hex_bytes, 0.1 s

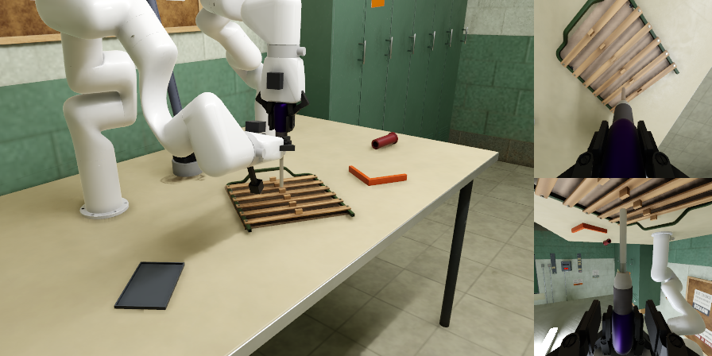R 9 303 996, 41 17 90, -91 0 42, 56. L 30 262 1041, -4 100 -4, 91 2 -42, 36. Camera 512, -1 37 93, 100 2 0

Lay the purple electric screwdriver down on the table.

7FA8018678008008005EF800800800800800800FFF
